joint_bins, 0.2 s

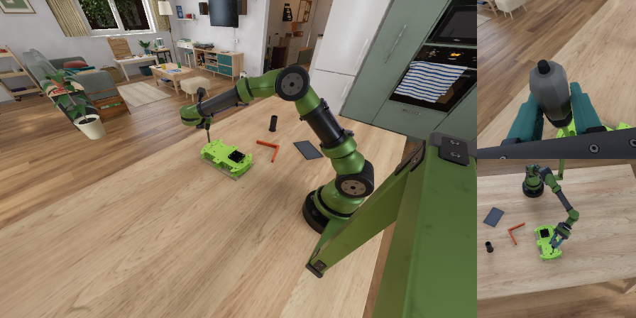R joints -11 41 18 78 -103 82 -94, 592 55 207, 57 -66 -49, -75 -66 1, 36. Camera 37 439 553, 50 -54 -67, -73 -68 0

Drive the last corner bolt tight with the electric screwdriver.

138 126 125 132 130 119 131 0
